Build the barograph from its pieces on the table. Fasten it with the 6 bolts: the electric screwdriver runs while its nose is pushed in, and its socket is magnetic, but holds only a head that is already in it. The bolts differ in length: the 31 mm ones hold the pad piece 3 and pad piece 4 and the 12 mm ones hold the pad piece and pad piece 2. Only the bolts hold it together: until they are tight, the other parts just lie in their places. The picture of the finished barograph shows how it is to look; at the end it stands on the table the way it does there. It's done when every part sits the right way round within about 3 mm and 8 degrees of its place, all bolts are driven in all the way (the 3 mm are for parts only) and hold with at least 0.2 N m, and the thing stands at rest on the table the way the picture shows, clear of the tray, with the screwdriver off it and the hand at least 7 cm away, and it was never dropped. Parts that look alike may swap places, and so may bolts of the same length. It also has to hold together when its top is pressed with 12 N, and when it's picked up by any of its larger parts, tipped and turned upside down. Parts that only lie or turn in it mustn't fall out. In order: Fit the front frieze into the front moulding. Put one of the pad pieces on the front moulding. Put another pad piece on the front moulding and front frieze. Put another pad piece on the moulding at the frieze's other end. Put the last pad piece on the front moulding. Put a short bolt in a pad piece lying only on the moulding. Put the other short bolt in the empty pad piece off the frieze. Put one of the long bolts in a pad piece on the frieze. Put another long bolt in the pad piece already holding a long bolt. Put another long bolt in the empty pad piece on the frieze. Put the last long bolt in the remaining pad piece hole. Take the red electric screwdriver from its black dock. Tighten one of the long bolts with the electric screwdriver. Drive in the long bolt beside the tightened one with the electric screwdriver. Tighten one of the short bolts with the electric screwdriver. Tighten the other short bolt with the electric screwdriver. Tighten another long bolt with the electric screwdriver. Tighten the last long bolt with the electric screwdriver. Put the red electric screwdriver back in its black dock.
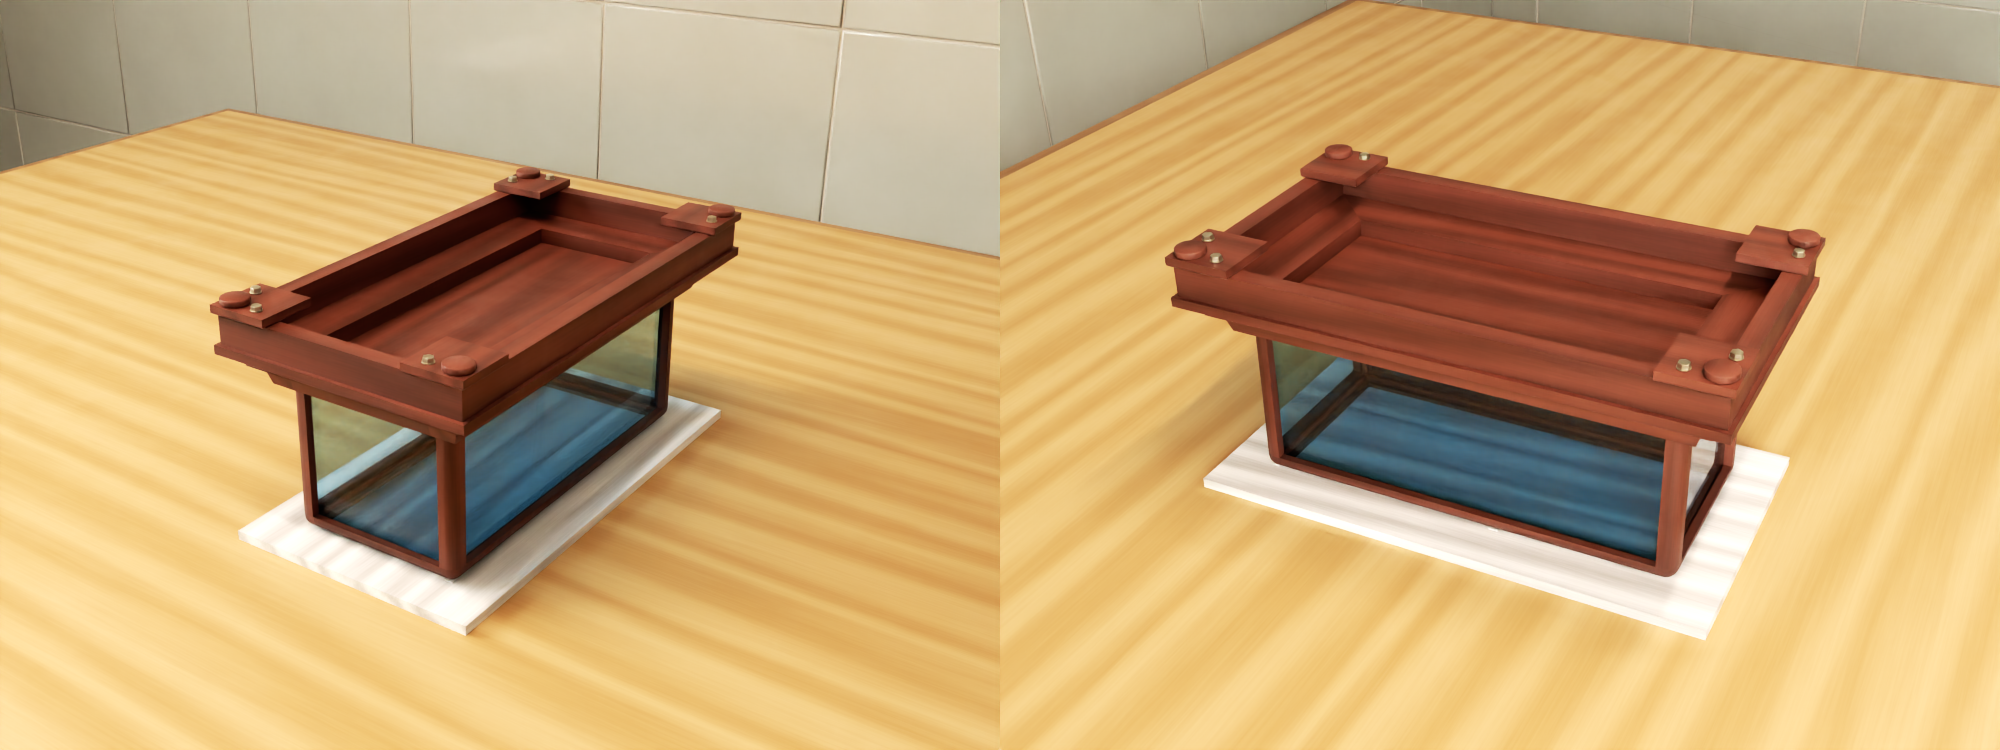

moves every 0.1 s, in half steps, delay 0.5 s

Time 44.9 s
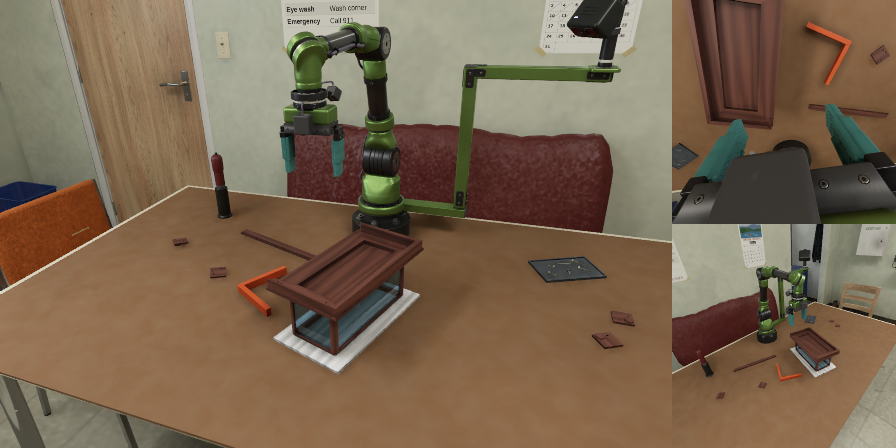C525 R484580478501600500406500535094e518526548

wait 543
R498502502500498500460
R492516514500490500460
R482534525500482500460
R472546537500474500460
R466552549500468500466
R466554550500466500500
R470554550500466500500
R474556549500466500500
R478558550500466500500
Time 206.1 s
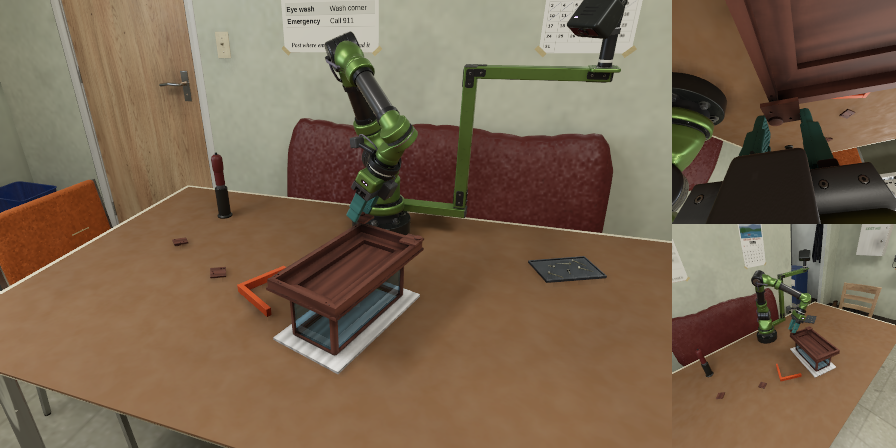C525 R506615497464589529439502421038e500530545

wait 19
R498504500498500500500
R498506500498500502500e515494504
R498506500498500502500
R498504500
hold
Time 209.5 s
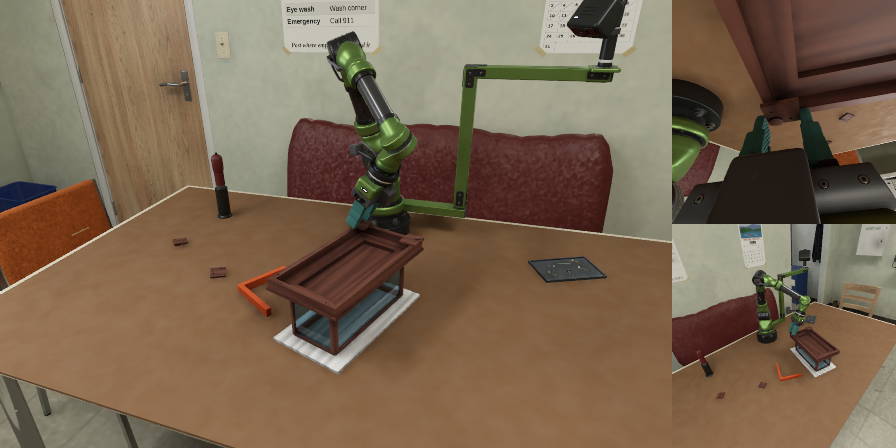C525 R506618498464589528439500421038e502529545

hold
R500504500500500500514
hold
hold
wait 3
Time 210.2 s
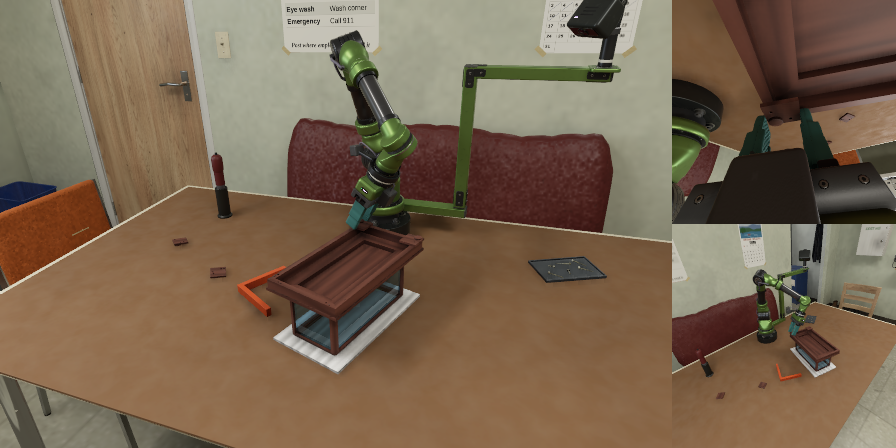C525 R506618498463589528439500421038e504529545

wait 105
R500498500
R500486500
R496474499500502500505
R474468502503506506500
R444470508506512511500
R419482512509518515500
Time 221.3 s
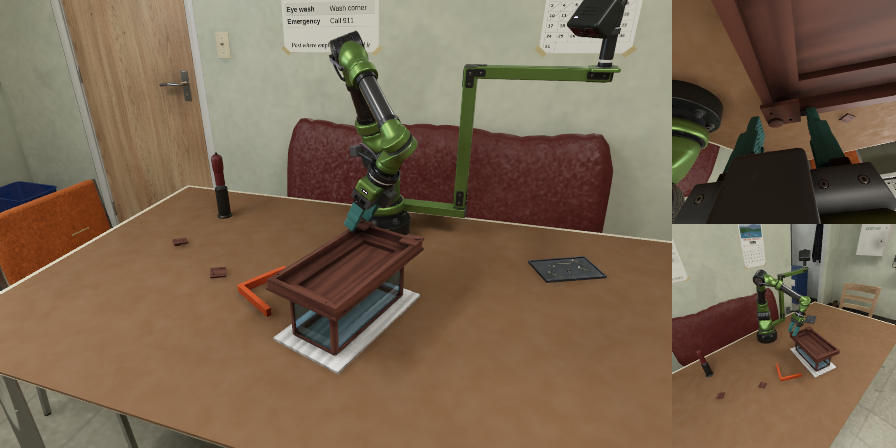C525 R506618498463589528439500421052e504529545

R403496513513522516497
R395504514515524518500e446524471
R391508517517524517500
R396516520517524517500
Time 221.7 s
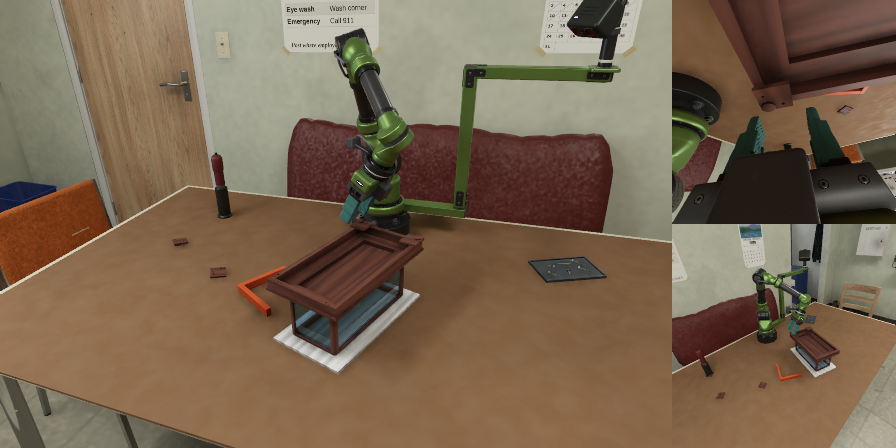C525 R497611498461586533433498425057e507528548

R400524519517524517500
R399528515517522515500e444544459
R398532511518522513500
R400536511518522513500
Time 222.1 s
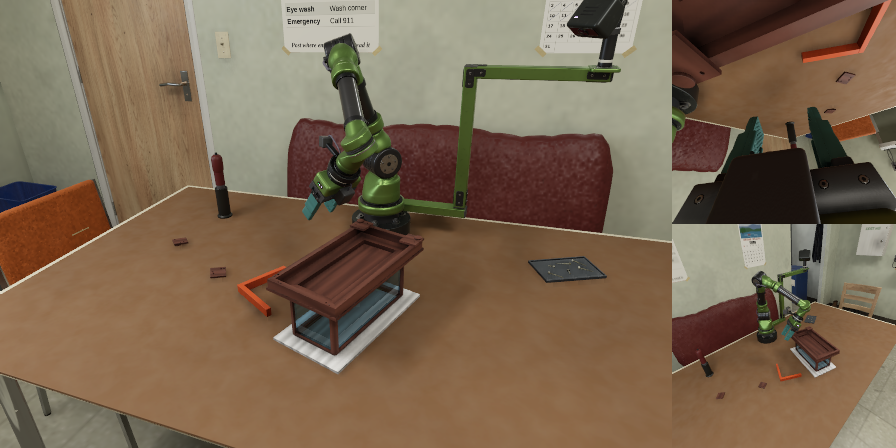C525 R474613501459576550421498438054e497532543

R402538511518522513500
R406542508518520511500
R412546505518520509500e457580449
R414548507517520507500
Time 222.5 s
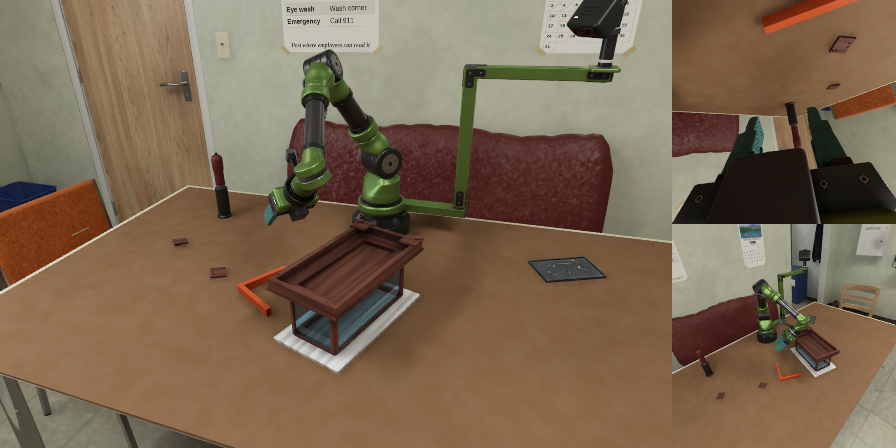C525 R452619504462563567412496453054e486541533

R418548508517518507500
R430552508515514506500
R446554505513512504500
R470552503
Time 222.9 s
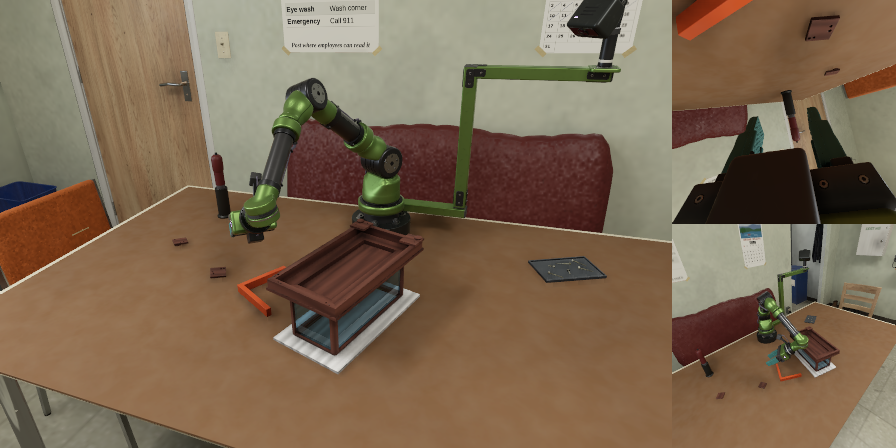C525 R434627506468552579406495466054e476556522

R492546501
R500528500
hold
hold
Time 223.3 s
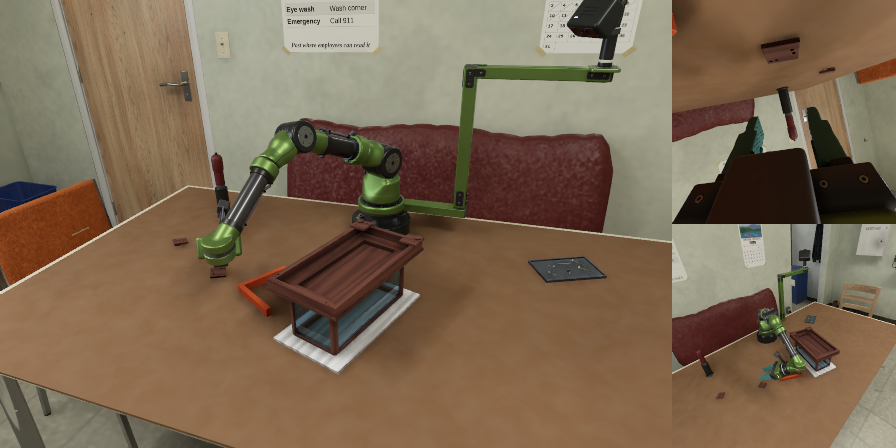C525 R418640508478539589403494478054e471577512

R500500500
hold
hold
hold
